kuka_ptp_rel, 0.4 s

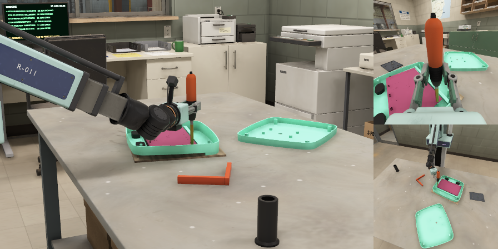R joints -6 62 44 44 125 -42 46, 707 191 153, 77 63 1, 63 -77 0, 29. Torso joints 675. Base. Camera 56 -1239 473, 40 89 -23, 91 -41 -1

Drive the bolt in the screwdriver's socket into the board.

GRIP(19.3)
